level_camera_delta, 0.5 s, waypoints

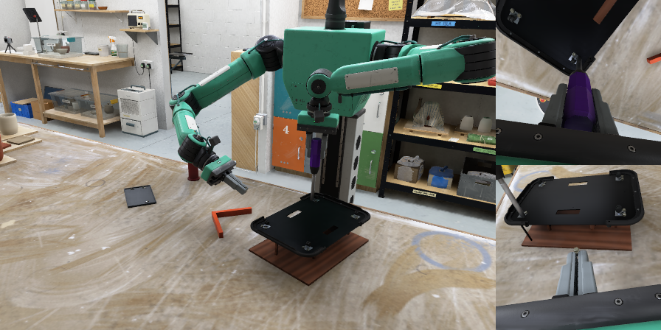R -12 525 1086, 77 45 -45, -51 0 -86, 2. L 204 417 1106, 1 100 4, -94 0 34, 29. Base. Camera 650, 0 38 92, 100 -1 0

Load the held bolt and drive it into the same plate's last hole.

R500500500500500500501 L501496500500500500471 B500500500
